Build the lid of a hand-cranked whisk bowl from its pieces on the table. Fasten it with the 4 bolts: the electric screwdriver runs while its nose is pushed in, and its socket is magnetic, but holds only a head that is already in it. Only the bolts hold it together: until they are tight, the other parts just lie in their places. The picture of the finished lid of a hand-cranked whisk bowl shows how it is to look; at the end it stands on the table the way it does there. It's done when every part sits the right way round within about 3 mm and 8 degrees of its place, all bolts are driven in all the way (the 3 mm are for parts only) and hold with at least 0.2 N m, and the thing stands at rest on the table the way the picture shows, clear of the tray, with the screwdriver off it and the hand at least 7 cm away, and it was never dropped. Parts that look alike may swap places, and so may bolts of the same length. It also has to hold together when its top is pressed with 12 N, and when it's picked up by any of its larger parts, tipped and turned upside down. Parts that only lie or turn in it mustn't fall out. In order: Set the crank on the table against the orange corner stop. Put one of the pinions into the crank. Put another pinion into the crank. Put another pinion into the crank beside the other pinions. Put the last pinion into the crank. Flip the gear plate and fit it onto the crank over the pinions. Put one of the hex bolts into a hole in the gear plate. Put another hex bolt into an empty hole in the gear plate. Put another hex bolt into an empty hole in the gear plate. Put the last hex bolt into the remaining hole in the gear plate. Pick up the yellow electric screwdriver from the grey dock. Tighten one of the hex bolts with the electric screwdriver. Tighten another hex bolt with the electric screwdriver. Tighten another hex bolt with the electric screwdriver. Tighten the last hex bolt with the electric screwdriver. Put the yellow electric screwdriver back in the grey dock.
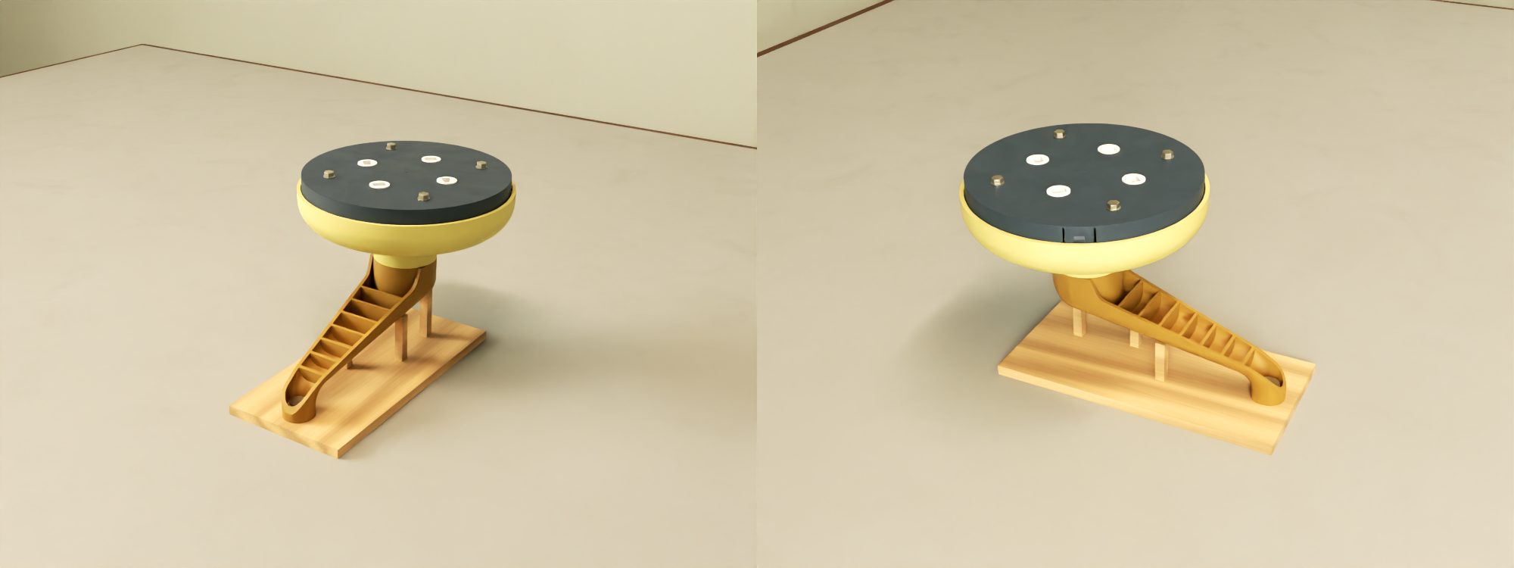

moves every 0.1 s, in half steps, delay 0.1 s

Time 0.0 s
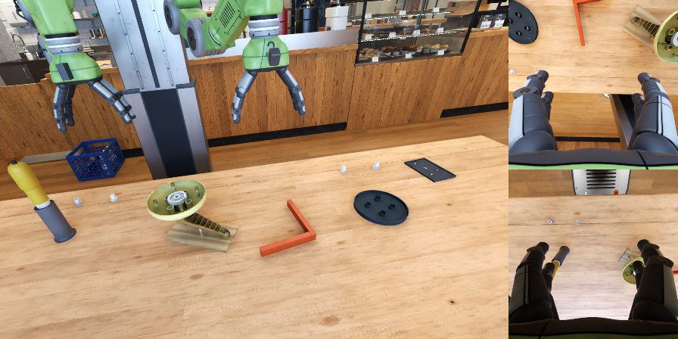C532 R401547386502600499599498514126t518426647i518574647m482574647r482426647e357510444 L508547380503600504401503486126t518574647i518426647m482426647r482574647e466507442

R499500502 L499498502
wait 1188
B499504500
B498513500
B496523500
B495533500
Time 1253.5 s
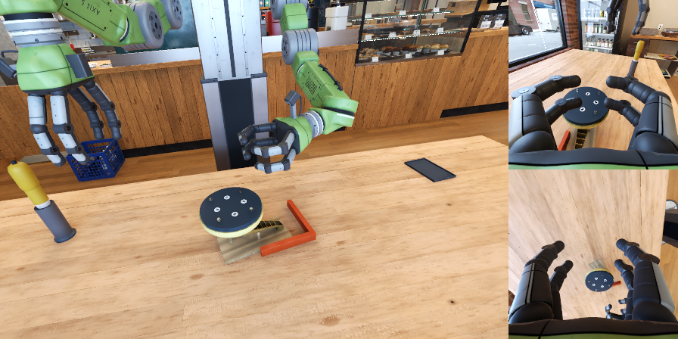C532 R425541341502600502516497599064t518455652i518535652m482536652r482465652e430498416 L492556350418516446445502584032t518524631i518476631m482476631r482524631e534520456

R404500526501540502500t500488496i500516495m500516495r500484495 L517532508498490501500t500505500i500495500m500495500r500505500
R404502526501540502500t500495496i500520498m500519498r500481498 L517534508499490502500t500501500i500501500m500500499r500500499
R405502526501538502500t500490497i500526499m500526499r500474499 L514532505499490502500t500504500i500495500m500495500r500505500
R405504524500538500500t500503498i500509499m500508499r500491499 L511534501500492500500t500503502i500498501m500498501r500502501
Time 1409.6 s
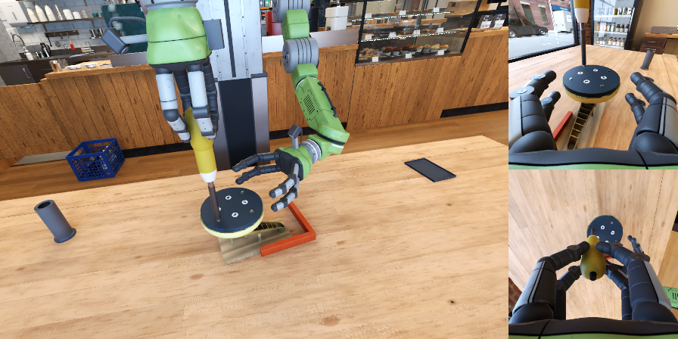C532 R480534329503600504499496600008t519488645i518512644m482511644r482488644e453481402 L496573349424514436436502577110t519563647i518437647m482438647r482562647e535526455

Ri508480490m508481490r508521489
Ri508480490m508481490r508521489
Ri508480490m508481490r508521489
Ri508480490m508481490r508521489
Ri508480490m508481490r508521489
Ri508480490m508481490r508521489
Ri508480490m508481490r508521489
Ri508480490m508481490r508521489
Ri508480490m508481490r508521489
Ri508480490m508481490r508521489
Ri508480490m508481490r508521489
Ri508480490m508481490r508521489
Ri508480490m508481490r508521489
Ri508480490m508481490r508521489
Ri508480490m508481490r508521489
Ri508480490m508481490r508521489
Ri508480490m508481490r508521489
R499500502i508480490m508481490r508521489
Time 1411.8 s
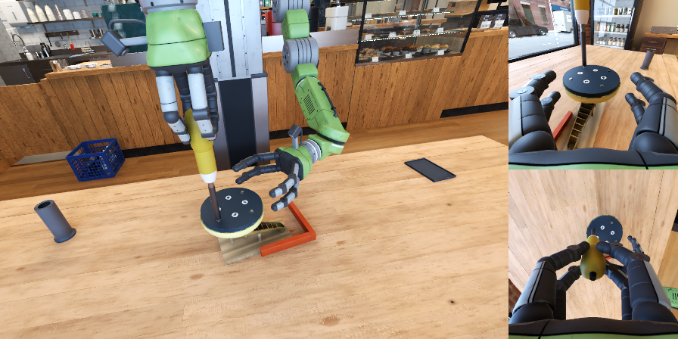C532 R480535329503600504499496600008t519488645i518512644m482511644r482488644e453481402 L496573349424514436436502577110t519563647i518437647m482438647r482562647e535526455

Rt498513493i508480490m508481490r508521489
Ri508480490m508481490r508521489
R499508504i508480490m508481490r508521489
Ri508480490m508481490r508521489
R499508504t498513494i508480490m508481490r508521489
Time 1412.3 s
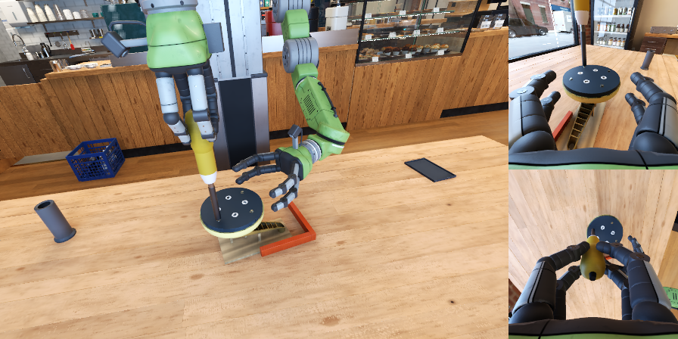C532 R480535329503600504499496600008t519488644i518512644m482511644r482488644e453481402 L496573349424514436436502577110t519563647i518437647m482438647r482562647e535526454

R499508504500500500500i508480490m508481490r508521489
Ri508480490m508481490r508521489
R497510503i508480490m508481490r508521489
Ri508480490m508481490r508521489
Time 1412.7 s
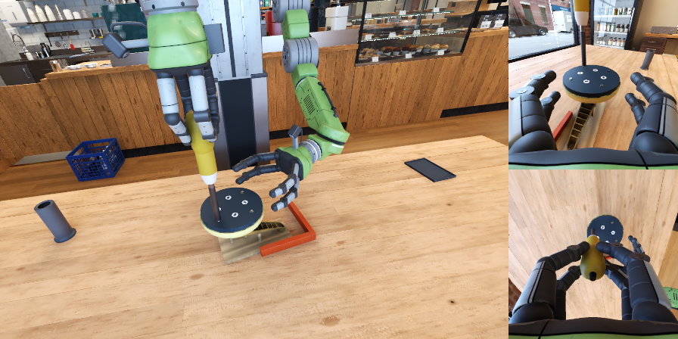C532 R480535329503600503499497600008t519488644i518512644m482511644r482488644e453481402 L496573349424514436436502577110t519563647i518437647m482438647r482562647e535526454

R499510504i508480490m508481490r508521489
Ri508480490m508481490r508521489
Ri508480490m508481490r508521489
Ri508480490m508481490r508521489
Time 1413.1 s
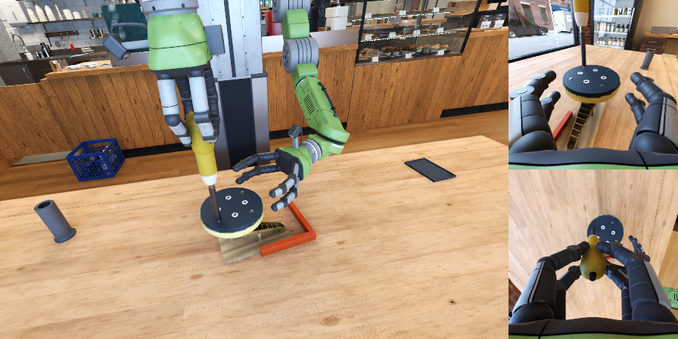C532 R480536329503600503499497600008t519488644i518512644m482511644r482488644e453482402 L496573349424514436436502577110t519563647i518437647m482438647r482562647e535526454

R497508505i508480490m508481490r508521489
Ri508480490m508481490r508521489
R497510505i508480490m508481490r508521489
Ri508480490m508481490r508521489
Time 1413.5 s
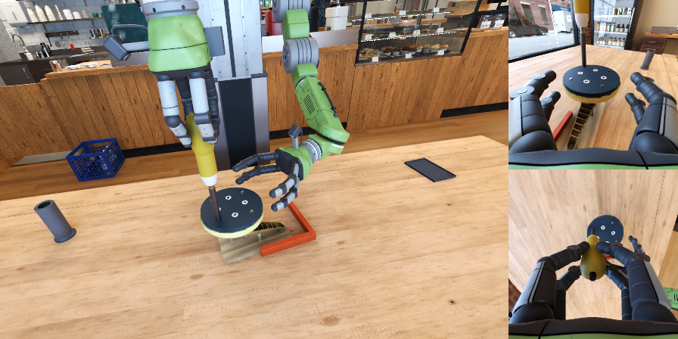C532 R480536329503600503499497600008t519488644i518512644m482511644r482488644e453482402 L496573349424514436436502577110t519563647i518437647m482438647r482562647e535526454

Ri508480490m508481490r508521489
Ri508480490m508481490r508521489
Ri508480490m508481490r508521489
Ri508480490m508481490r508521489
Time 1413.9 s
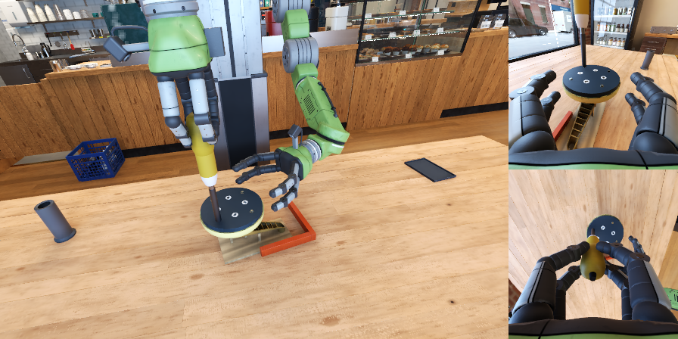C532 R480536329503600503499497600008t519488644i518512644m482511644r482488644e453482402 L496573349424514436436502577110t519563647i518437647m482438647r482562647e535526454

R499510504i508480490m508481490r508521489
Ri508480490m508481490r508521489
Ri508480490m508481490r508521489
Ri508480490m508481490r508521489
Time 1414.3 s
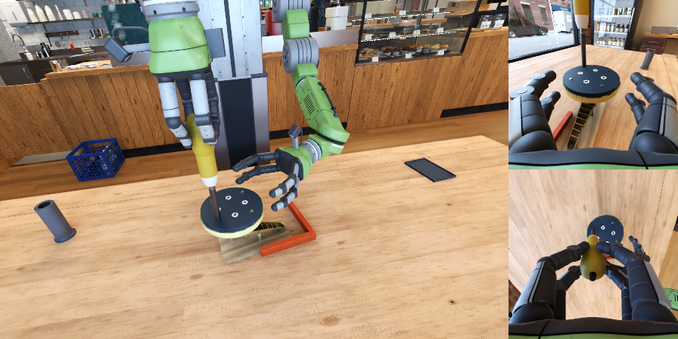C532 R480536329503600503499497600008t519488644i518512644m482511644r482488644e453482402 L496573349424514436436502577110t519563647i518437647m482438647r482562647e535526454

Ri508480490m508481490r508521489
R497510503i508480490m508481490r508521489
Ri508480490m508481490r508521489
Ri508480490m508481490r508521489
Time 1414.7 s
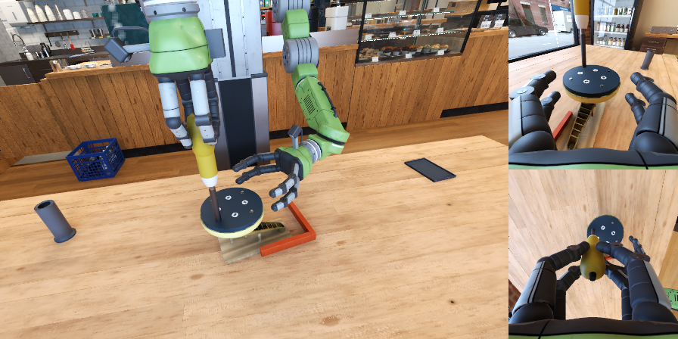C532 R480537329503600503499497600008t519488645i518512644m482511644r482488644e453482402 L496573349424514436436502577110t519563647i518437647m482438647r482562647e535526454

R499510504i508480490m508481490r508521489
Ri508480490m508481490r508521489
Ri508480490m508481490r508521489
R497510505i508480490m508481490r508521489
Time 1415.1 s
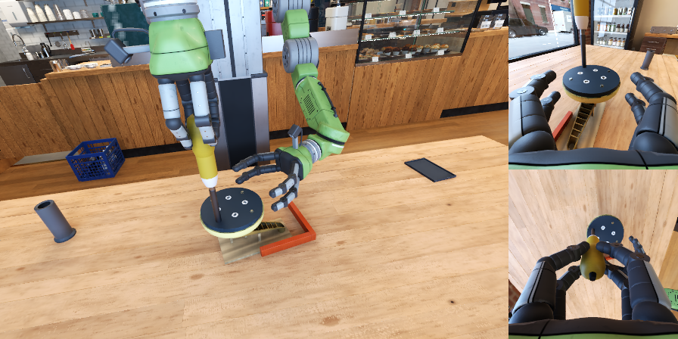C532 R480537329503600503499497600008t519488644i518512644m482511644r482488644e453482402 L496573349424514436436502577110t519563647i518437647m482438647r482562647e535526454

Ri508480490m508481490r508521489
Ri508480490m508481490r508521489
R499510502i508480490m508481490r508521489
Ri508480490m508481490r508521489
